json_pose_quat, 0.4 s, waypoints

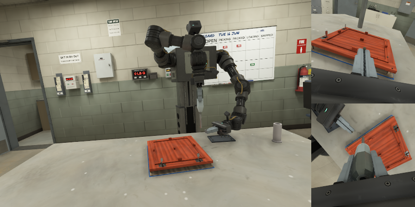R 527 -200 304, 1 0 -100, 89 -46 1, 34. L 504 -146 97, 11 -99 -7, -99 -11 0, 2. Base. Camera 1255 -586 428, -97 18 -16, 20 98 -9
{"right": {"position": [0.527, -0.200, 0.304], "rotation": [0.002, 0.854, 0.520, 0.004], "gripper": 0.034}, "left": {"position": [0.504, -0.146, 0.097], "rotation": [0.454, 0.544, -0.489, 0.509], "gripper": 0.002}, "base": [0.000, 0.000, 0.000]}

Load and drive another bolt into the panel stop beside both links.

{"right": {"position": [0.506, -0.154, 0.314], "rotation": [0.000, 0.854, 0.520, 0.003], "gripper": 0.024}, "left": {"rotation": [0.454, 0.543, -0.489, 0.509], "gripper": 0.003}}
